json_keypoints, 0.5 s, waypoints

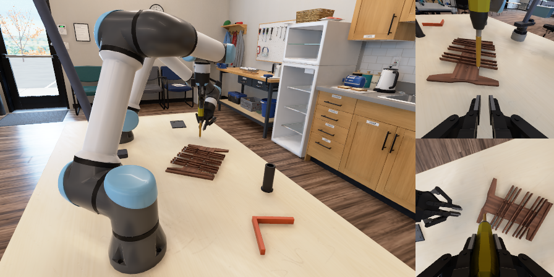R 453 149 252, -1 1 -100, -30 -95 -1, 29. L 506 251 91, -52 -61 -60, -80 59 9, 14. Camera 38 -926 521, 36 85 -37, 92 -38 3
{"right": {"points": [454.4, 147.9, 372.4, 460.7, 172.4, 252.6, 446.2, 126.1, 252.2]}, "left": {"points": [568.2, 324.4, 162.7, 492.0, 261.4, 92.7, 519.1, 241.2, 89.5]}}

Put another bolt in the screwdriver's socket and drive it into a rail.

{"right": {"points": [400.9, 72.9, 362.8, 406.8, 91.3, 242.7, 395.2, 54.3, 242.8]}, "left": {"points": [549.7, 413.8, 180.3, 476.8, 363.6, 98.2, 500.5, 360.8, 83.6]}}
